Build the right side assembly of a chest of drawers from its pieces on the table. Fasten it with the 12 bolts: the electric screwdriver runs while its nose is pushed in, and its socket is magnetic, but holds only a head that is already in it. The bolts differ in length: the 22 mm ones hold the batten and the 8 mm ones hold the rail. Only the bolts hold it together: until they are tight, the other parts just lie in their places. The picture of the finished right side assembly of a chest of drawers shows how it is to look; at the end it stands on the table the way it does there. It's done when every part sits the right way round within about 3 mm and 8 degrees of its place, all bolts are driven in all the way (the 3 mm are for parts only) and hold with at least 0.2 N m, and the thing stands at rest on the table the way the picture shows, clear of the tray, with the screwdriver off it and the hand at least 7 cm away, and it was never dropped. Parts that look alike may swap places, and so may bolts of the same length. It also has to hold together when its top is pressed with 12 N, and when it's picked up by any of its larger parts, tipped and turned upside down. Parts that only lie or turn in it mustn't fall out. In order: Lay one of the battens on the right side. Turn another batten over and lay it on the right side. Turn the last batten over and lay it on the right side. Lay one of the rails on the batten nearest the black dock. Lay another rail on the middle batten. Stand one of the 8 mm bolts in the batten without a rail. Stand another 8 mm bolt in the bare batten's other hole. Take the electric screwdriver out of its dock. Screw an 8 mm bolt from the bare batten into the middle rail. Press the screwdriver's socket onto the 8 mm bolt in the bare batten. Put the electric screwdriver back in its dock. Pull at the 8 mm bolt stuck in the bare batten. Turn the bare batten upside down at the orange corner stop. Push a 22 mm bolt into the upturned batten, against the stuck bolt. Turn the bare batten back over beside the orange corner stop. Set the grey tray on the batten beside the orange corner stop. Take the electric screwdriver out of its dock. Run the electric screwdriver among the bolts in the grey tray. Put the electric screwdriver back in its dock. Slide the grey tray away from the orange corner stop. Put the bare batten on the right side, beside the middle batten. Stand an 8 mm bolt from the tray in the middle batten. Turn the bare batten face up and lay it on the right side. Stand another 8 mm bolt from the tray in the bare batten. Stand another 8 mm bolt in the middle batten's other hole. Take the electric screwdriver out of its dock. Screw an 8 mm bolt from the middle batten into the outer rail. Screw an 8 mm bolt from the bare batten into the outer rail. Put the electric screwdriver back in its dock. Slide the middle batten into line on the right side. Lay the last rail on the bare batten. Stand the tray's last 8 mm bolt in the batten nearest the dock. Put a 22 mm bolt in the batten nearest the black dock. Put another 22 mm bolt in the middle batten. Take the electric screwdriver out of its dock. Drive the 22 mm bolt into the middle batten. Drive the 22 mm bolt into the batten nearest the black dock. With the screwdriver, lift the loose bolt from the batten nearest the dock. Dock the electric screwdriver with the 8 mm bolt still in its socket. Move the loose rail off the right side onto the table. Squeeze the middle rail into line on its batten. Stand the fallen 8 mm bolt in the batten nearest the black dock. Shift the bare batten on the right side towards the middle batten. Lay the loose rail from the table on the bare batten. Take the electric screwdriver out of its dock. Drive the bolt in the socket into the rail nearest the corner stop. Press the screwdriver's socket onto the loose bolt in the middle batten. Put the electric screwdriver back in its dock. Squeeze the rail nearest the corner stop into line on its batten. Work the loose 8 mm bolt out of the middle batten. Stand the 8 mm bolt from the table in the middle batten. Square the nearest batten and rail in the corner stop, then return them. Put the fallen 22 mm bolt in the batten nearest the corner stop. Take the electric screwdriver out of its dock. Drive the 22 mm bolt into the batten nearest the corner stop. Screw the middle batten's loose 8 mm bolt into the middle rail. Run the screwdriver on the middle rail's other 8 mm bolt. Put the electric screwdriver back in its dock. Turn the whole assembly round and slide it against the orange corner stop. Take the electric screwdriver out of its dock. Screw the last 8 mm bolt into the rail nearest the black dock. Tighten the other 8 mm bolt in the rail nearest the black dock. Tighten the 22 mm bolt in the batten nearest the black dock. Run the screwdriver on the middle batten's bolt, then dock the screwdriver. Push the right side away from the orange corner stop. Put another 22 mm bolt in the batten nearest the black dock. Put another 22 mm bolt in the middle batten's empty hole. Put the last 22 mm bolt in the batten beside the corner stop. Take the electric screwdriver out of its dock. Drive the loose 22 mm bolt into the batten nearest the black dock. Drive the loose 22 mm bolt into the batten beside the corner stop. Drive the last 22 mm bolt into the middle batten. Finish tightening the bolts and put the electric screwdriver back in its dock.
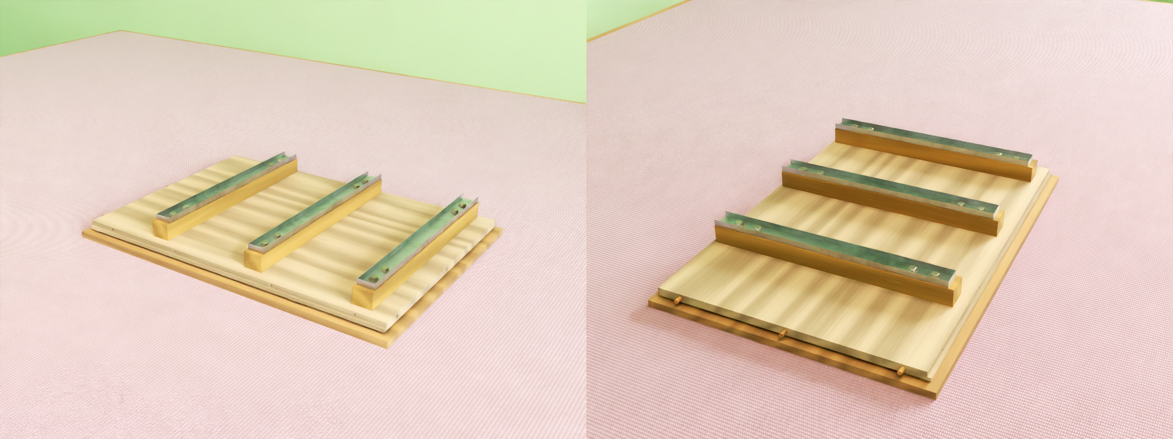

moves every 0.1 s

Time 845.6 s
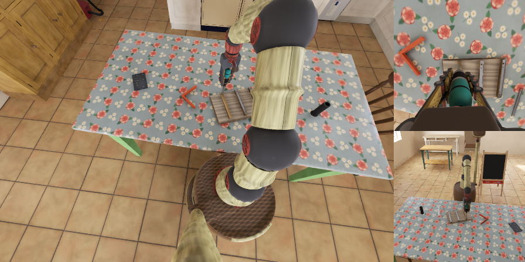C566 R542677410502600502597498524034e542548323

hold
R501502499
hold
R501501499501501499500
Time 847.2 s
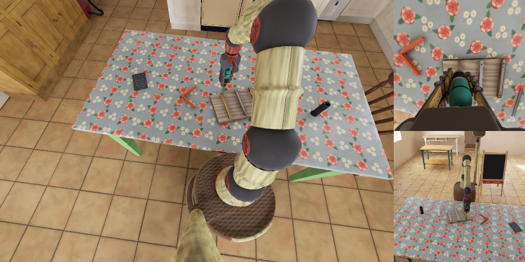C566 R542677410502600502597498524034e542548323

hold
hold
hold
hold
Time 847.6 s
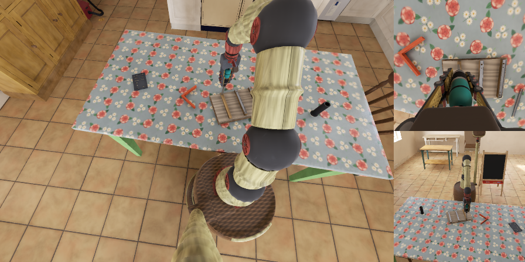C566 R542677410502600502597498524034e542548323

hold
hold
hold
hold
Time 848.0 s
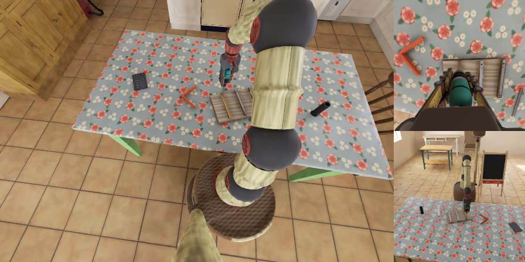C566 R542678410502600502597498524034e542548323

R501502499
hold
hold
hold
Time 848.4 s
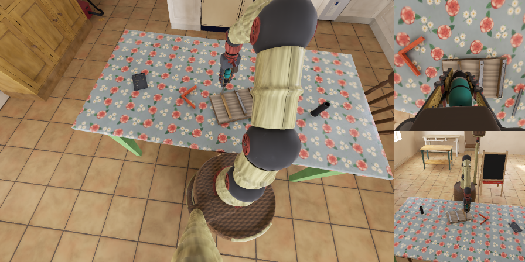C566 R542678410502600502597498524034e542548323

hold
hold
hold
hold
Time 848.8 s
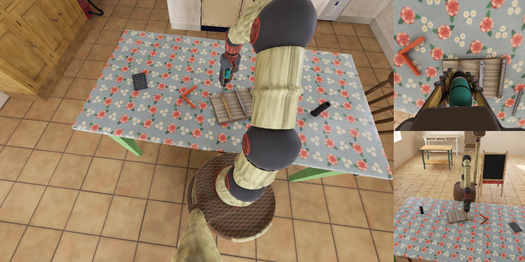C566 R542678410502600502597498524034e542548323

hold
hold
hold
hold
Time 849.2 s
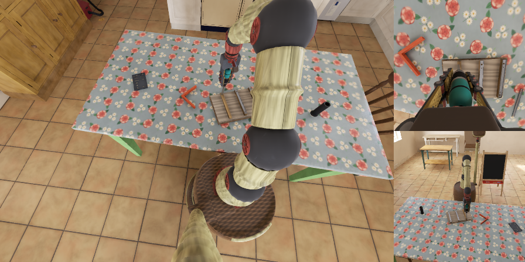C566 R542677410502600502597498524034e542548323

hold
R501502499
hold
hold
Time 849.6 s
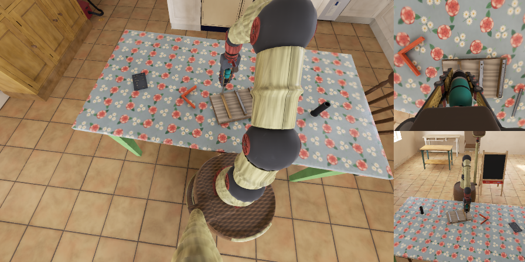C566 R542678410502600502597498524034e542548323

hold
hold
hold
hold
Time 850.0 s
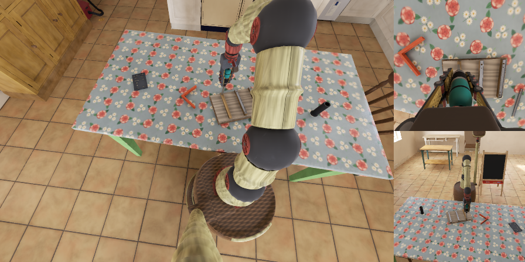C566 R542678410502600502597498524034e541548323

hold
hold
hold
hold
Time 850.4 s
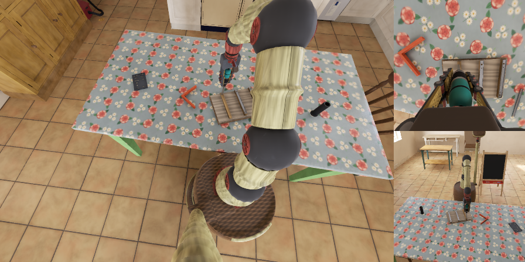C566 R542678410502600502597498524034e541548323

R501501499
R501499499
R501499499
R501499499
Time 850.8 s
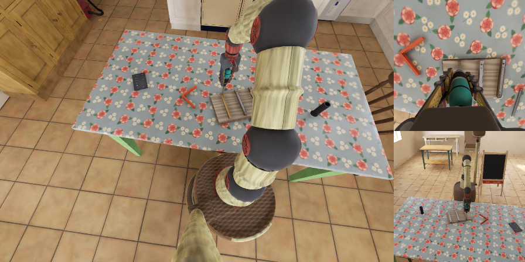C566 R542677410502600502597498524034e542548323

hold
R501499499
R501498499
hold
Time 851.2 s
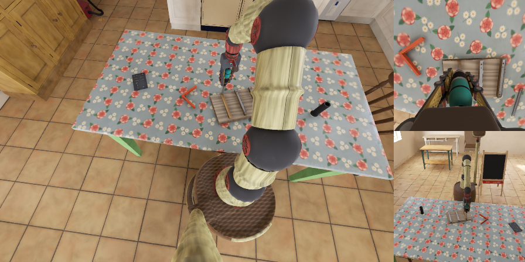C566 R542677410502600502597498524034e542547322

hold
hold
hold
hold
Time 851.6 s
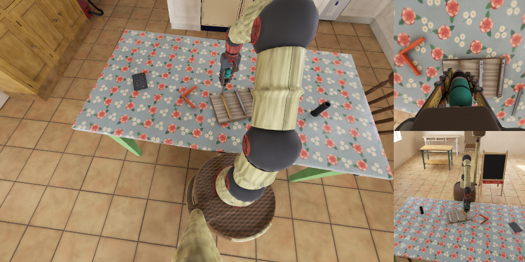C566 R542677410502600502597498524034e542547322

hold
hold
hold
hold
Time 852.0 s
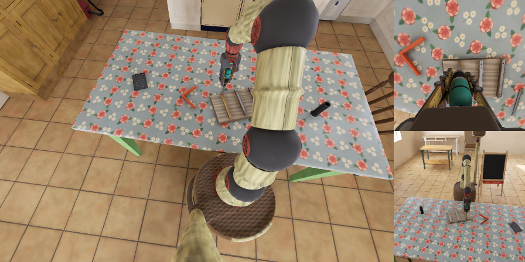C566 R542677410501600502597498524034e542547322

hold
hold
hold
hold
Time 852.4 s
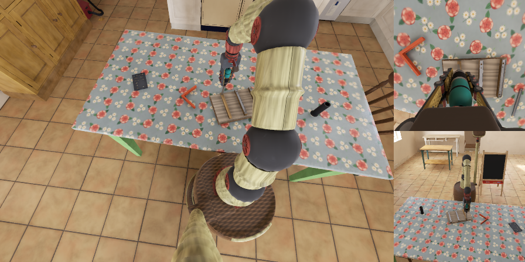C566 R542677410501600502597498524034e542547322

hold
hold
hold
hold
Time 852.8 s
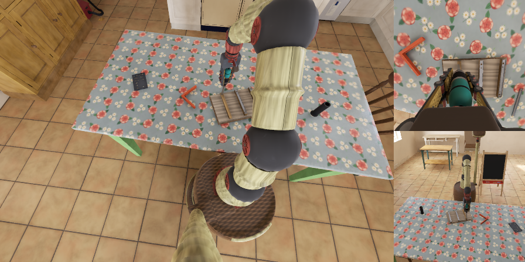C566 R542677410501600502597498524034e542547322

hold
hold
hold
hold
